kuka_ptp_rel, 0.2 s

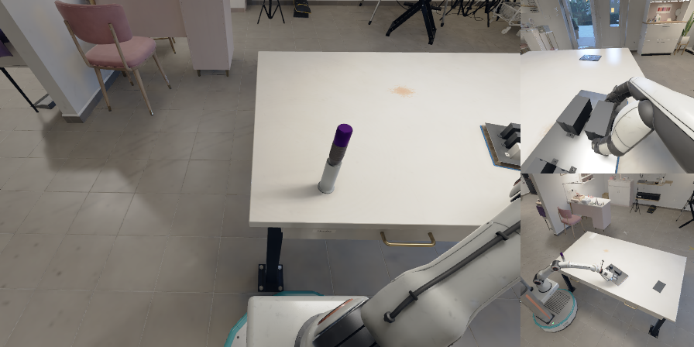R joints 60 47 59 -23 31 63, 528 -774 56, 56 -16 -81, -30 -95 -2, 84, tips 21 13 177, 34 118 178, 9 118 178, -14 62 79, -31 59 72. Torso joints 290. Base. Head 0 50. Camera 18 154 592, 64 0 -77, 0 -100 0

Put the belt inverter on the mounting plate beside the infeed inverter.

GRIP(96.8)
SET_thumb({thumb_x -0.1, thumb_y -7.1, thumb_z 0.0})
SET_index({index_x 0.0, index_y 7.9, index_z 0.1})
SET_middle({middle_x -0.1, middle_y 8.7, middle_z 0.0})
SET_ring({ring_x 0.4, ring_y 0.3, ring_z 3.9})
SET_little({little_x -0.5, little_y -0.6, little_z 2.2})
